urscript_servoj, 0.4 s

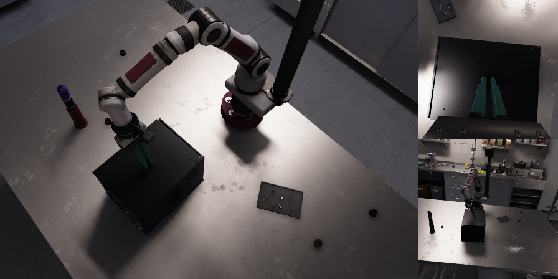R joints 8 35 81 -3 83 45, 449 20 198, -3 34 -94, 100 8 0, 7. Camera 618 413 1078, -35 -33 -88, -73 68 4
servoj([0.1387, 0.6032, 1.4129, -0.0518, 1.4540, 0.7908])
rq_move(231)

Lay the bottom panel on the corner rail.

servoj([0.1353, 0.5979, 1.4292, -0.0470, 1.4412, 0.7946])
rq_move(252)
